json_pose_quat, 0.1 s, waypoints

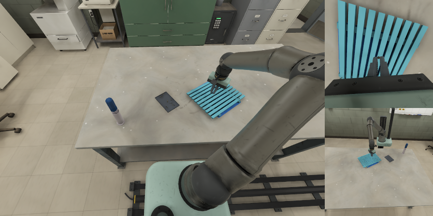R 545 -184 77, 3 -2 -100, 62 79 1, 6. Base. Camera 5 148 670, 57 -1 -82, -2 -100 0
{"arm": {"position": [0.545, -0.184, 0.077], "rotation": [0.017, 0.327, 0.945, -0.002], "gripper": 0.006}, "base": [0.000, 0.000, 0.000]}

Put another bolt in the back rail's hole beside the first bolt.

{"arm": {"position": [0.546, -0.234, 0.077], "rotation": [-0.054, 0.335, 0.941, 0.020], "gripper": 0.000}, "base": [0.000, 0.001, 0.000]}
